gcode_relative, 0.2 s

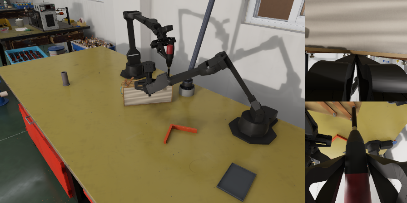R 150 -23 271, 14 73 -67, -98 20 0, 36. L 273 -65 135, -57 -76 -31, 80 -60 -1, 0. Camera 1002 781 664, -58 -64 -50, -74 67 1

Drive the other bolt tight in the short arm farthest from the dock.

T1 G91 G1 X0.0 Y0.0 Z0.0 A0.0 B0.0 C0.0 S25.9
